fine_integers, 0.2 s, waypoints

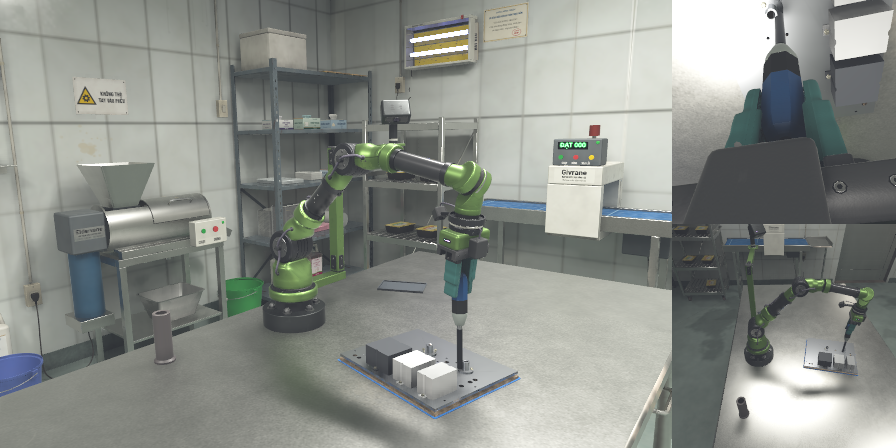R 492 -15 952, -13 5 -99, -25 -97 -2, 30. Camera 948 -901 1259, -65 74 -18, 75 66 -2
49225,-1465,95228,-30765,3819,2067,3030

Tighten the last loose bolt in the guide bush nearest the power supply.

49218,-1461,94591,-30788,3870,2073,18
